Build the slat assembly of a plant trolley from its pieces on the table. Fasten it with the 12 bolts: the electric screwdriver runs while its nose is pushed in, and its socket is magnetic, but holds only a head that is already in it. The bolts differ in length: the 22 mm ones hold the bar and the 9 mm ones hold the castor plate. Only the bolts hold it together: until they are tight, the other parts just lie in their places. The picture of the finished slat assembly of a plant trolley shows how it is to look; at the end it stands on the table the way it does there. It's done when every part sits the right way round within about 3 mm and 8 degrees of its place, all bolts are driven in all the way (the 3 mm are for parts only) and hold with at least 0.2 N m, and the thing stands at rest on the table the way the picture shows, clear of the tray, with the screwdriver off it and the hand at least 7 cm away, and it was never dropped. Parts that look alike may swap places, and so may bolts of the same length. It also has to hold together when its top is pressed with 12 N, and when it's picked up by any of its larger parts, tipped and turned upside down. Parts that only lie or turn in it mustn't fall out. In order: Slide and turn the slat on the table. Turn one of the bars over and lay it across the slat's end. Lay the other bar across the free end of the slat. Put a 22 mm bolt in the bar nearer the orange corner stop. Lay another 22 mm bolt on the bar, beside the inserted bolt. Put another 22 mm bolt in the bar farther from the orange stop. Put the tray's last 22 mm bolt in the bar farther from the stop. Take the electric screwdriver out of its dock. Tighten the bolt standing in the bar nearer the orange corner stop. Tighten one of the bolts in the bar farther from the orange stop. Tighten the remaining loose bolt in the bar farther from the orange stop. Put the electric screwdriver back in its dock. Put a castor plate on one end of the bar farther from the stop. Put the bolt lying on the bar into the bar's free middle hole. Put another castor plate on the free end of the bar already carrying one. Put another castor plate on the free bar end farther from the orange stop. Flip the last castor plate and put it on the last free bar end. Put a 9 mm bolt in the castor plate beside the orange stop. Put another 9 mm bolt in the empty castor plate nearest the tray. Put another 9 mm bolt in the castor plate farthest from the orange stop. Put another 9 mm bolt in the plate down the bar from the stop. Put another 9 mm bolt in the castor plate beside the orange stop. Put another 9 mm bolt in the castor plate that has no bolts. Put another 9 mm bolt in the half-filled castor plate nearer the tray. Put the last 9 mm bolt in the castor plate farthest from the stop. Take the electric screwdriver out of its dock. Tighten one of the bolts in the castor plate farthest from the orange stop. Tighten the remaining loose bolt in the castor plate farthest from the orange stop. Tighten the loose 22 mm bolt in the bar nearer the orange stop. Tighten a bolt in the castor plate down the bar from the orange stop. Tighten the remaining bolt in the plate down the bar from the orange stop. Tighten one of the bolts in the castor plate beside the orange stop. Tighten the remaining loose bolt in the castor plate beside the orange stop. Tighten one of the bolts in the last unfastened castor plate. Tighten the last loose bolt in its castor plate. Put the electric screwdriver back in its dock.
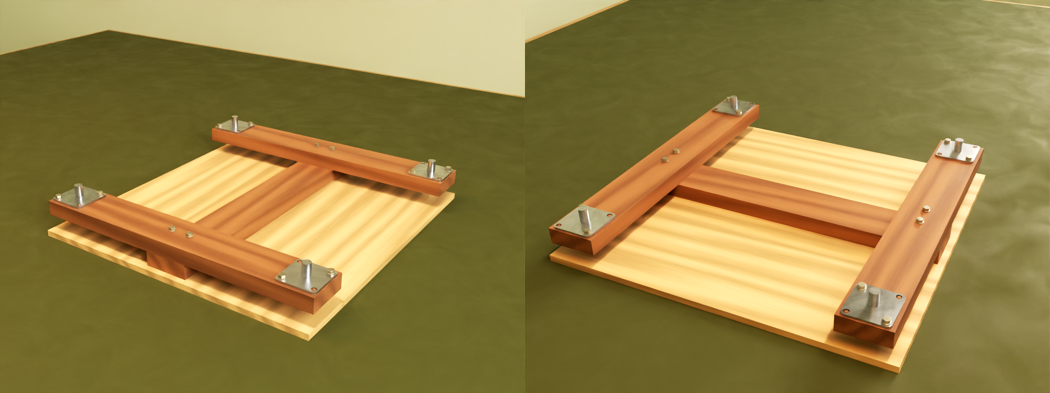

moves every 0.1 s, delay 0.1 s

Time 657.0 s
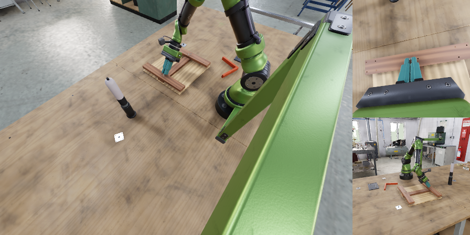C562 R483619385461581456424499565006e527518360

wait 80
R500501500
R500501500500500500514
R500501500500500500504
hold
R501497501
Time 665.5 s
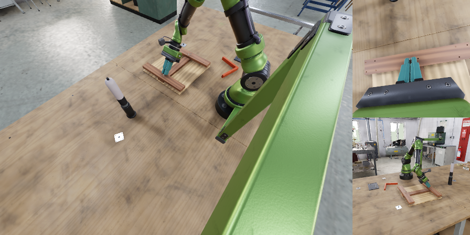C562 R483619385461581456424499565006e527518360

R502493502
R504490508500503498500
R507489515499507496500
R514492524499513494500
R522496532499517492500
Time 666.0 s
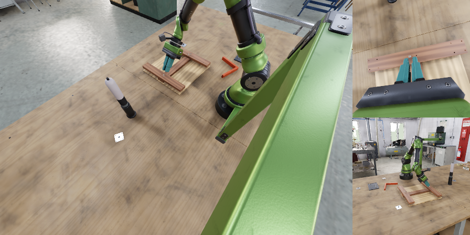C562 R485615389461582457427501569010e529516360

R529499538498520490500
R533502540498522489500
R534503540498523489500
R535503538497523489500e496509512
R539503536497523489500
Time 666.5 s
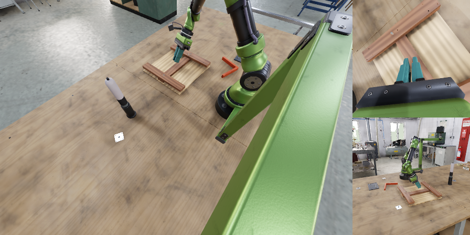C562 R500615409462588469460514590010e530518365

R542502534497523490500
R544502531497524490500
R544502529496524490500
R546502527496523490500
R547502525496523491500
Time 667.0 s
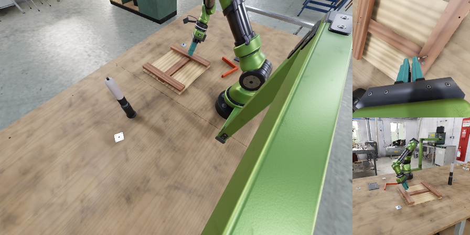C562 R523616427469593479507524597010e530523374

R549502522496523491500
R551502519495523491500
R552502516495523491500e506515521
R553502513495523491500
R553501510495523491500
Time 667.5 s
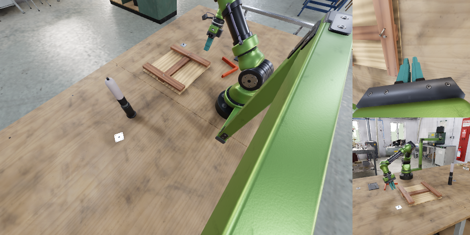C562 R551617438476596483552528581010e534530385

R553501507495524492500
R553502504494524492500
R553503501494523492500
R553503498494523492500
R552502495494523492500
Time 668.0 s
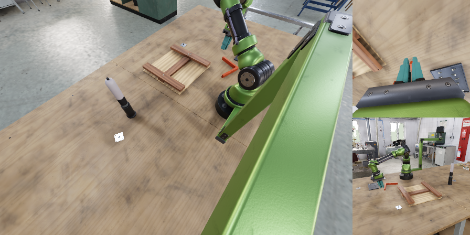C562 R580618442484597481585524546010e542537396

R551502491494522493500
R552504487494522493500
R552504484493523493500
R550503483493523493500
R547503481493522493500
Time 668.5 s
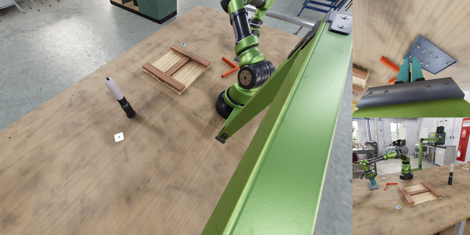C562 R609619436487596475599514503010e556545406

R544504480493521494500e526518510
R537504481494517495500
R528505484496514496500
R518504489497509497500
R510504494498504498500
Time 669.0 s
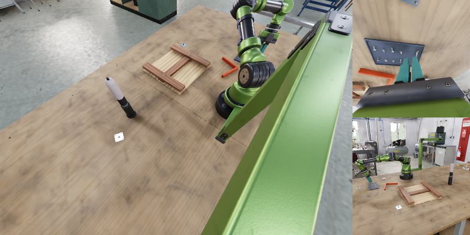C562 R630621426487594469594502466010e569553410

R505503498499502499500
hold
hold
hold
hold
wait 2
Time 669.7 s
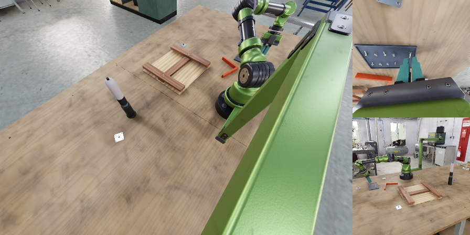C562 R633623425487594468593500462010e572555411

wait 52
R500501500498499500500
R501504500493497502500
R501507499489495504500
R501509499489495505500
R500509500492497504500
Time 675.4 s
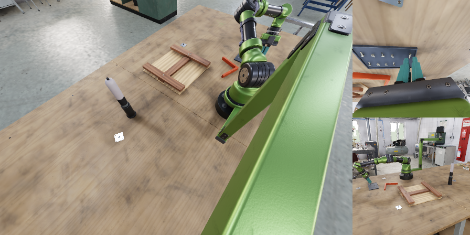C562 R633625424486589456594499467010e575557412

R499507501496499502500
R498503502
R498500502
R497500502
R498501502
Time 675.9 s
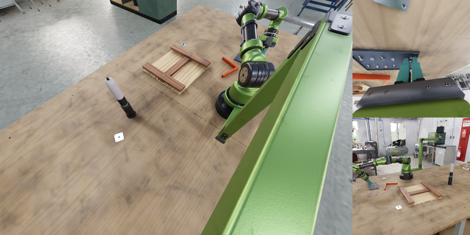C562 R633627425484586451595500469010e579560412

R499502502
R500503501
R500503500
hold
R500501499500500500490
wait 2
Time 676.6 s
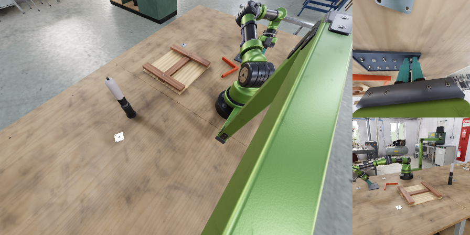C562 R632628426484586451595500469010e578561412

hold
hold
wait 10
R499499500500498500500
R499496499500496500500
R499494499500490500500
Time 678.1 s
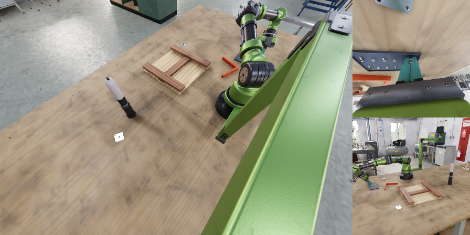C562 R632628426484586451595500470006e578561412

R499494499500484500500
R498497499500480500500
R498500499500479500500
R498503499500483500500
R499505500499489500500
